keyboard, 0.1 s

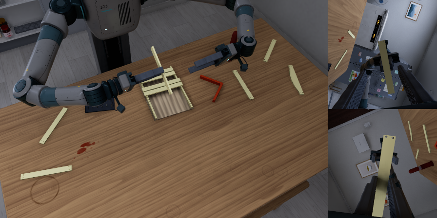R -3 782 716, 89 0 45, -23 86 45, 23. L 140 802 762, -89 3 -46, 19 -89 -42, 68. Base. Camera 1133, 2 82 57, 100 -2 0

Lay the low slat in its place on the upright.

R> x3 L> a3 s2
